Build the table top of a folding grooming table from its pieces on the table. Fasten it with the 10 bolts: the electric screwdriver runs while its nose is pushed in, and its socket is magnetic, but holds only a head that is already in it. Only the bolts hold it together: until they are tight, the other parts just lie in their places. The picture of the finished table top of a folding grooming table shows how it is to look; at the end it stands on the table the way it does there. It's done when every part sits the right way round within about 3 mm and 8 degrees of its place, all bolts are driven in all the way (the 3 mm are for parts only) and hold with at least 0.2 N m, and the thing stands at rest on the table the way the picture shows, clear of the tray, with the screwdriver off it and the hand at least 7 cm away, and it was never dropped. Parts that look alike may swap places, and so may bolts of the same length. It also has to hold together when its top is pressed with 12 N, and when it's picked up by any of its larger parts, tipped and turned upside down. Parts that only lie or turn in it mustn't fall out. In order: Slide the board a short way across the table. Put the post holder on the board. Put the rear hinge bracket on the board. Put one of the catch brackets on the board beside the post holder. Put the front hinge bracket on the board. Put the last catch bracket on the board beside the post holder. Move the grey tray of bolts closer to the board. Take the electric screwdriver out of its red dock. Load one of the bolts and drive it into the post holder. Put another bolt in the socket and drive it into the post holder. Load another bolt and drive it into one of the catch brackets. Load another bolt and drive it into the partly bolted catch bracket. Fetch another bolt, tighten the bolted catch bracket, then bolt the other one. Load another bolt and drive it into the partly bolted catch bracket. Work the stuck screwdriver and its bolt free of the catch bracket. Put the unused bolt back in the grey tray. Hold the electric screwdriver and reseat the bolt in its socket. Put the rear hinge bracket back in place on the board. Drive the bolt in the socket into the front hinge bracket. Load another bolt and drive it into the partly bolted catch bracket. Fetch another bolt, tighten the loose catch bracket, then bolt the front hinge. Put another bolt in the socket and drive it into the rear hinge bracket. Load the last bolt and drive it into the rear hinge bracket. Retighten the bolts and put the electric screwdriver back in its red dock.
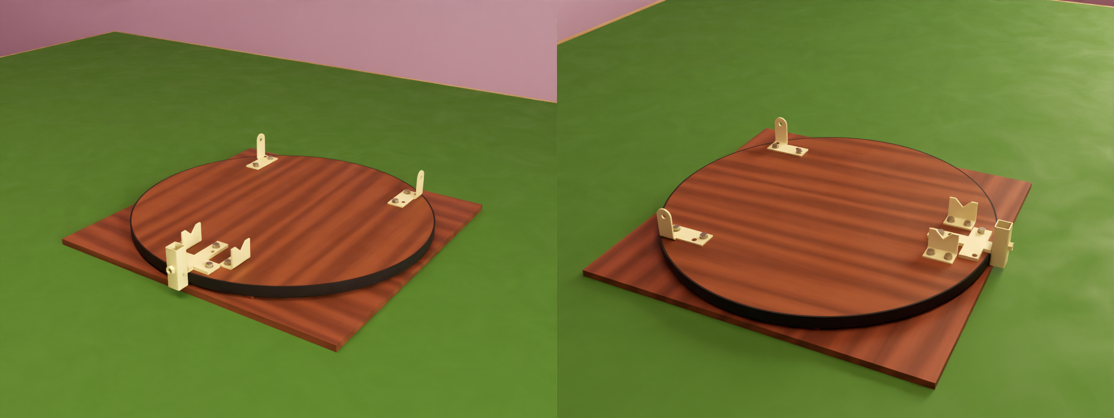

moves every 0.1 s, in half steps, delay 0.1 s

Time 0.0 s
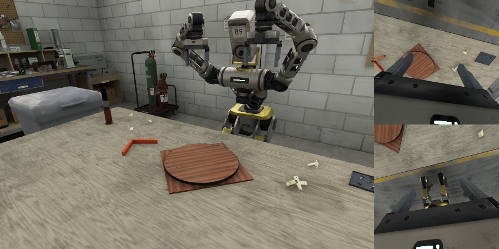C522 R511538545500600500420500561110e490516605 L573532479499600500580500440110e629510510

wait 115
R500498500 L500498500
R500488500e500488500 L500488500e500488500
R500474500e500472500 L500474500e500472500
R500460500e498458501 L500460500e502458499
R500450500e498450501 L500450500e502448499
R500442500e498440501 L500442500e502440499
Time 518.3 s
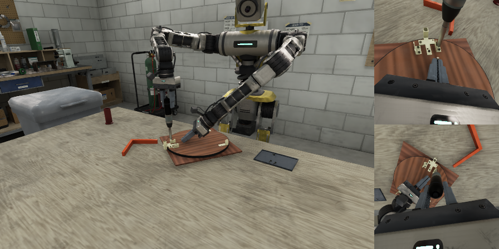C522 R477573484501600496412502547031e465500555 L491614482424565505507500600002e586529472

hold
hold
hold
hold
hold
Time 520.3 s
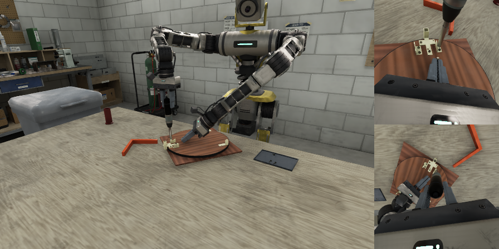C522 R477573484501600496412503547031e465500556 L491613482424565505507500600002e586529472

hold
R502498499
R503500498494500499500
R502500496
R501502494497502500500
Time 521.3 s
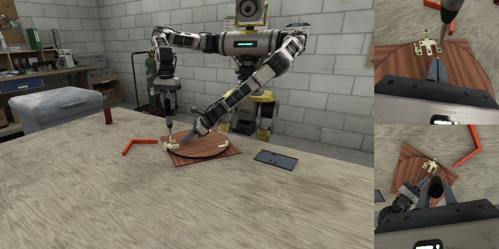C522 R477573483499600499412500547031e467501553 L491614482424565505507500600002e586529472

R501504494
R499504496
R500506497498500501500
hold
R499506498496500501500
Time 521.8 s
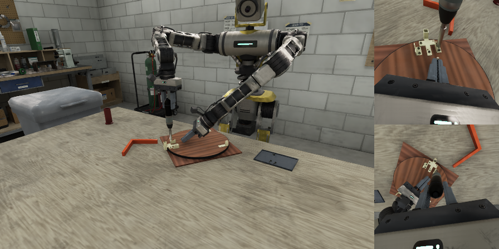C522 R478573482498600500412499547031e467501551 L491613483424565505507500600002e586529472

R499504498
hold
hold
hold
hold
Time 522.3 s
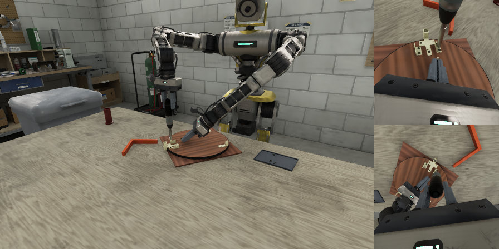C522 R478573482499600500412499547031e467501551 L491614482424565505507500600002e586529472

hold
L500502500
L500506500
L500512500
L499514498
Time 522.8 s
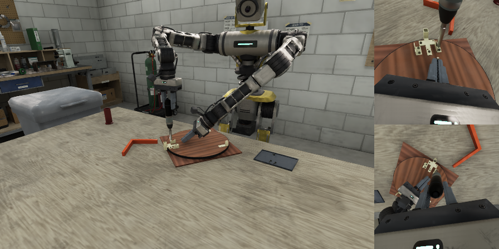C522 R478573482498600500412499547031e467501551 L491614482424565505507500600002e586530472

L500518500
L502524499
L503530500
L503532500
L503534500
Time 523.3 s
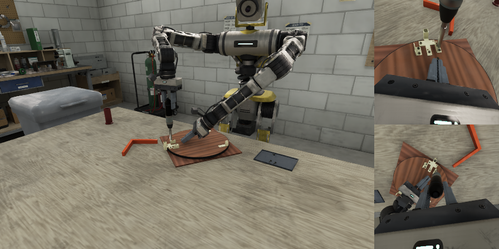C522 R478573482498600500412498547031e467501551 L490614482422563505507501600002e587533472

hold
L503536500
hold
hold
hold
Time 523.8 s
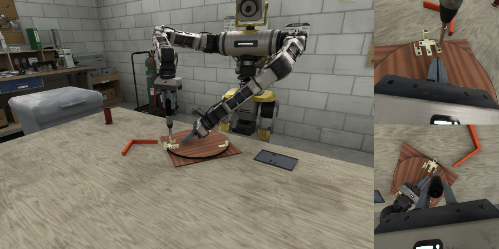C522 R478573482498600500412498547031e467501551 L490614482422562505507501600002e587533472

hold
hold
hold
hold
hold
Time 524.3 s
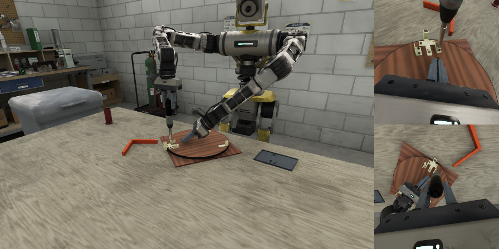C522 R478573482498600500412498548031e467501551 L490614482422562505507501600002e587533472

hold
hold
hold
hold
hold
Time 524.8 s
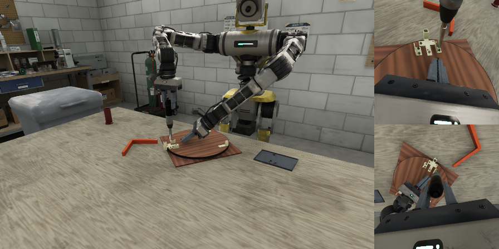C522 R478573482498600500412498547031e467501551 L490614482422562505507501600002e587533472

R498510497
R498508497
hold
hold
hold
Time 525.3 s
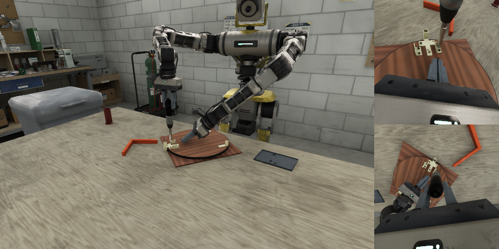C522 R478573483498600500412498547031e467501551 L490614482422562505507501600002e587533472

hold
hold
hold
hold
hold
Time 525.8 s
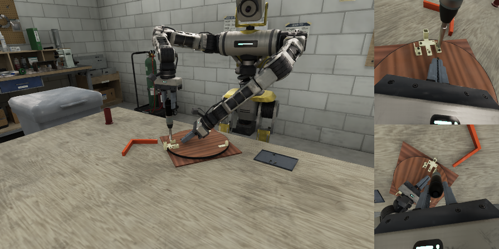C522 R478573482498600500412498548031e467501551 L490614482422562505507501600002e587533472

hold
hold
hold
hold
hold
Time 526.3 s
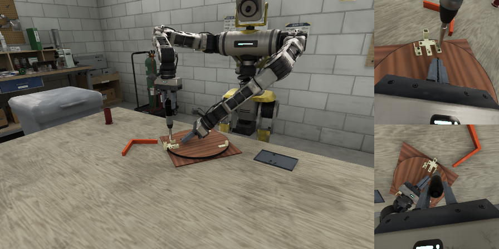C522 R478573482498600500412498547031e467501551 L490614482422562505507501600002e587533472

hold
hold
hold
hold
hold
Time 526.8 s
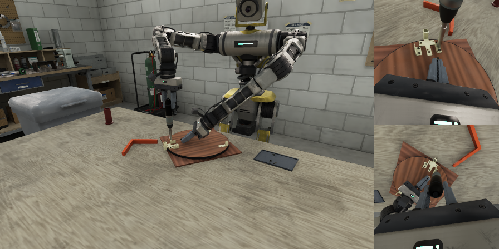C522 R478573482498600500412498547031e467501551 L490614482422562505507501600002e587533472

hold
hold
hold
hold
hold
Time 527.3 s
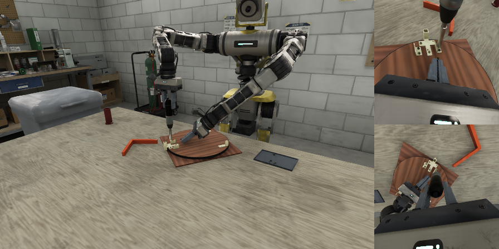C522 R478573482498600500412498548031e467501551 L490614482422562505507501600002e587533472

hold
hold
hold
hold
hold
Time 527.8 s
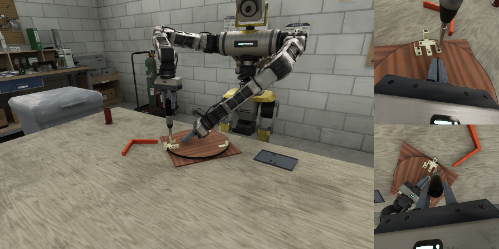C522 R478573482498600500412498548031e467501551 L490614482422562505507501600002e587533472

hold
hold
hold
hold
hold
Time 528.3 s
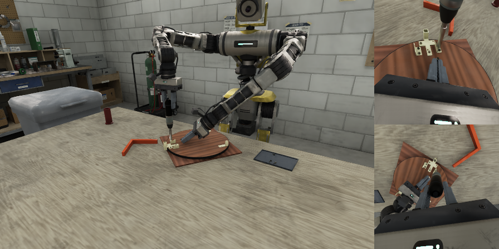C522 R478573482498600500412498547031e467501551 L490614482422562505507501600002e587533472

hold
hold
hold
R498508497497500500509
R498508497497500500497
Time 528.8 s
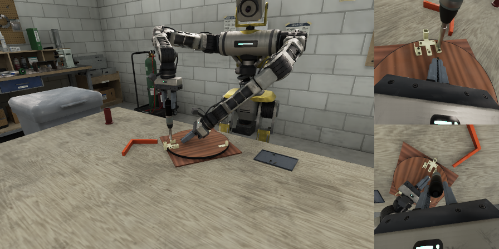C522 R478573482498600499412498547030e467501551 L490614482422562505507501600002e587533472

hold
R498508501500500497500
R501506502
R501506502500500497509
hold
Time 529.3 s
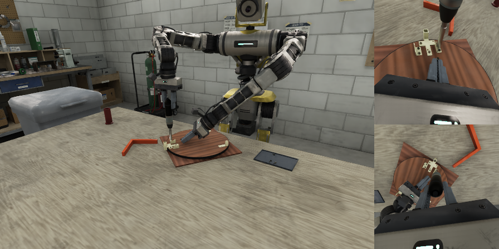C522 R478573483497600499412498547031e467501552 L490614482422562505507501600002e587533472

R500506500500500497509
hold
R499508498
R498512497
R498516497503500498500
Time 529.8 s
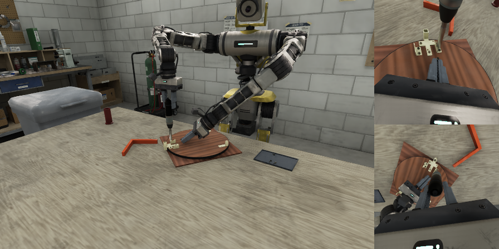C522 R478573483498600498412499548031e467501552 L490614482422562505507501600002e587533472

R498522497505500496500
R496524498 L503538500
R496522498503500498500
R496524495505500496500
R496522495505500496500
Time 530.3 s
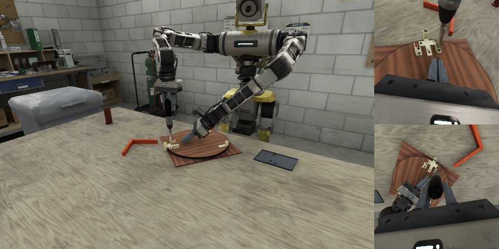C522 R478575482499600500412499548031e467502551 L490614482422562505507501600002e587533472

R498522497
R496518498503500498500
R498502497500500500500
R498498497
R498500497499500498500
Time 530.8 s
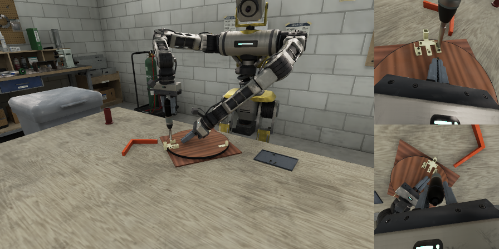C522 R478578482500600502412499547031e468504549 L490614482422562505507501600002e587533472

hold
hold
R496498495
hold
R496502495499500498490
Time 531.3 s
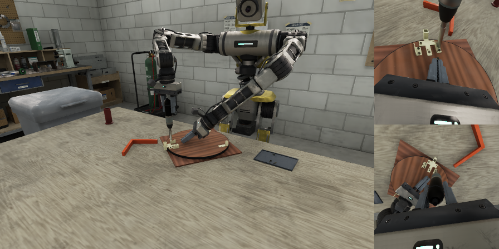C522 R478577482500600502412499547031e468504550 L490614482422562505507501600002e587533472

R499500496
hold
R498500497499500498500
R496500495
hold
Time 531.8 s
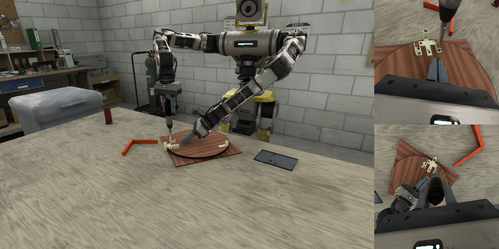C522 R478577482500600503412499547031e468503549 L490614482422562505507501600002e587533472

hold
hold
hold
hold
hold
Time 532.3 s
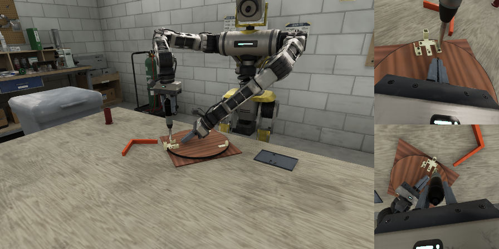C522 R478577482501600504412499548031e468504549 L490614482422562505507501600002e587533472

hold
hold
hold
hold
hold
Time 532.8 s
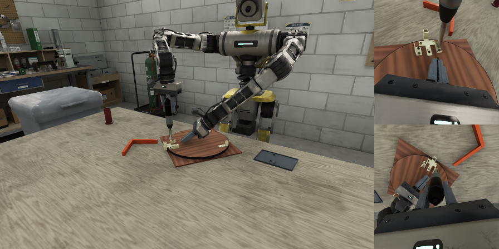C522 R478577483501600504412499548031e468504549 L490614482422562505507501600002e587533472

hold
hold
R495502494496500501490
R497502492496500501490
R495502494494500499490
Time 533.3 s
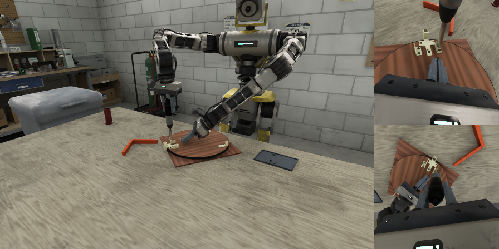C522 R478577482501600504412499547031e468504549 L490614482422562505507501600002e587533472

R495502494494500499490
hold
hold
hold
R498502494
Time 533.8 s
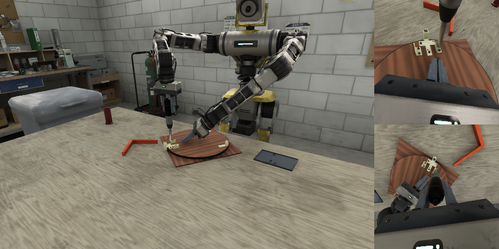C522 R478577482501600504412499548031e468504549 L490614482422562505507501600002e587533472

hold
hold
hold
hold
hold
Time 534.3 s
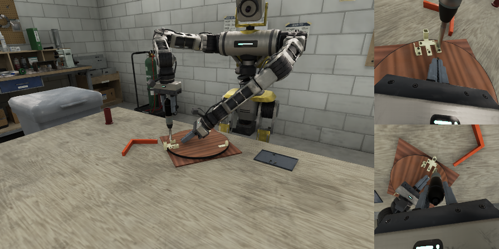C522 R478577482501600504412499548031e468504549 L490614482422562505507501600002e587533472

hold
hold
hold
hold
hold
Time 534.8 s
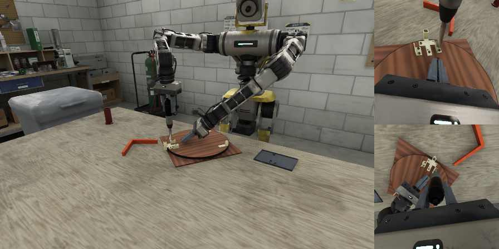C522 R478577482501600504412499548030e468504549 L490614482422562505507501600002e587533472

hold
hold
hold
hold
hold
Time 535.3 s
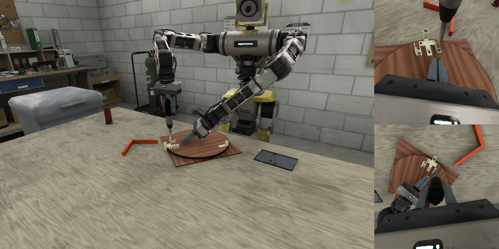C522 R478577482501600504412499548031e468504549 L490614482422562505507501600002e587533472

hold
hold
hold
hold
hold
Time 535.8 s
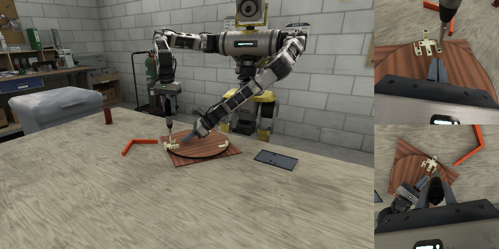C522 R478577482501600504412499548031e468504549 L490614482422562505507501600002e587533472

hold
hold
hold
hold
hold
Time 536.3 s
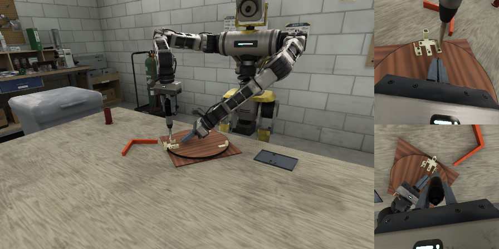C522 R478577482501600505412499548031e468504548 L490614482422562505507501600002e587533472

R495504494496500501509
hold
hold
R499504498
R499506498499500498509
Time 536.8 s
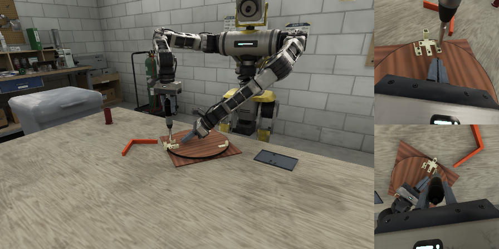C522 R477577482500600502412499548031e468503549 L490614482422562505507501600002e587533472

R499504498
hold
R498504497
hold
R496506495500500497500
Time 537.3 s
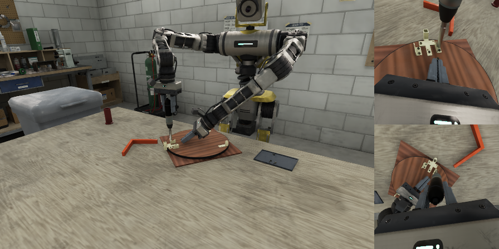C522 R478577482500600501412499548031e468503550 L490614482422562505507501600002e587533472

R495506494503500498500
R494508492
R494508492
R494510492500500497500
R493510490
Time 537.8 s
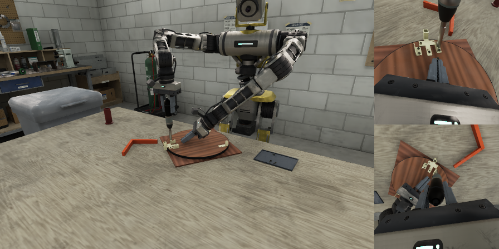C522 R477577481500600503412499548031e468504548 L490614482422562505507501600002e587534472

R493510490500500497500
R494510492500500497500
R495512494500500497500
R495508494500500497509
R496506495502500499509
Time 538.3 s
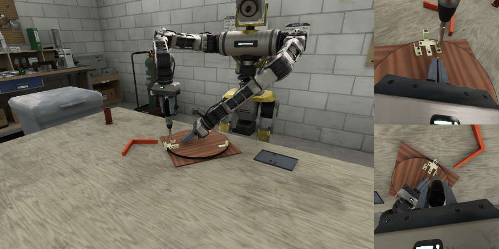C522 R476578480501600504412500547031e469505547 L490614482422562505507501600002e587534472

hold
hold
hold
hold
hold
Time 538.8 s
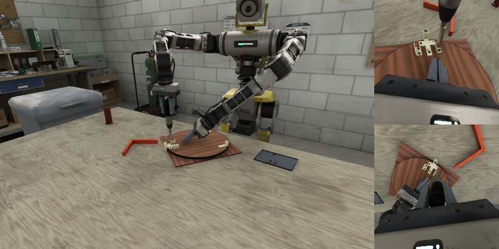C522 R476578480501600504412499547031e469505546 L490614482422562505507501600002e587533472

R498506497499500498500
hold
R496506498
hold
R496504498500500497490
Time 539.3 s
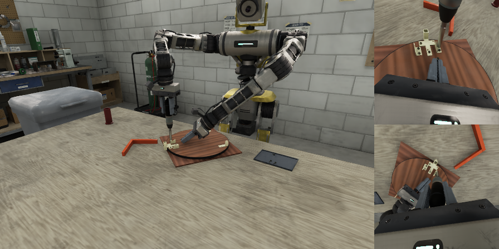C522 R476578480501600504412499547031e469505546 L490614482422562505507501600002e587533472

R496506498
R499504496
R499506496
hold
R499504496
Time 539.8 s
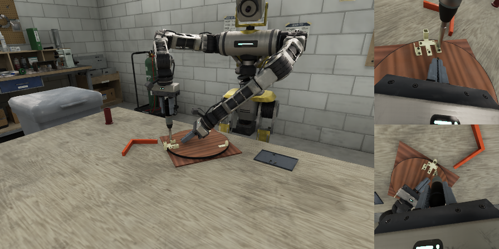C522 R476578480501600505412499547030e469505546 L490614482422562505507501600002e587533472

hold
R498504497496500498490
R498504497496500498490
R496504495498500497490
hold
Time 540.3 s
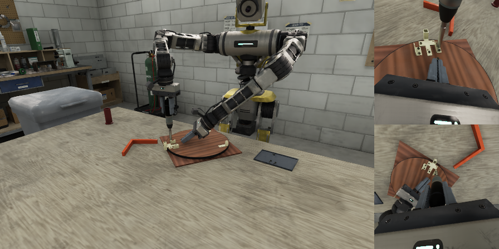C522 R476578480501600505412498547030e470505546 L490614482422562505507501600002e587533472

hold
hold
hold
hold
hold
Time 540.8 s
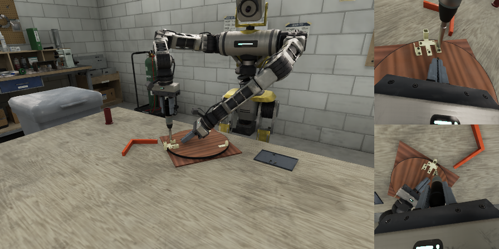C522 R476578480501600506412498547030e470505546 L490614482422562505507501600002e587533472

hold
hold
hold
hold
hold
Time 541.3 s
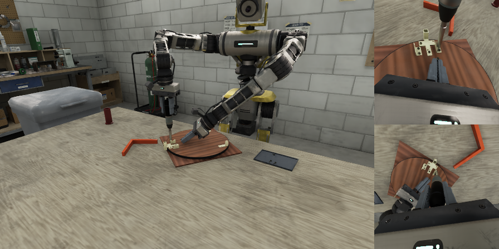C522 R476578480501600506412498547030e470505546 L490614482422562505507501600002e587533472

hold
R496506495496502498490
R496506495496500498490
R496506495498500497490
R496506495498500497490
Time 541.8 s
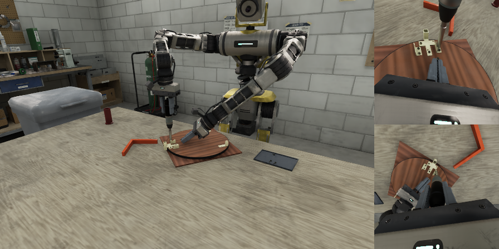C522 R476578480501600505412498547030e470505546 L490614482422562505507501600002e587534472

R498508497
hold
R496506495
hold
hold
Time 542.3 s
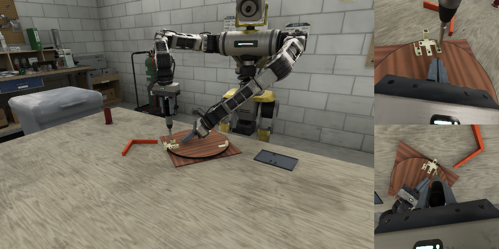C522 R476578480501600505412498547030e470505546 L490614482422562505507501600002e587534472

hold
hold
hold
hold
hold
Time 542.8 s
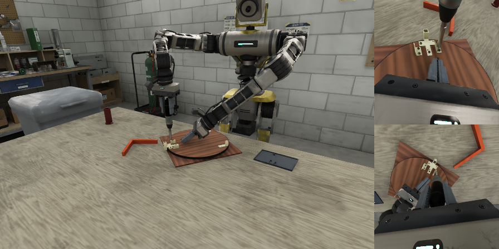C522 R476578480501600505412499547030e470505546 L490614482422562505507501600002e587534472

hold
hold
hold
hold
hold
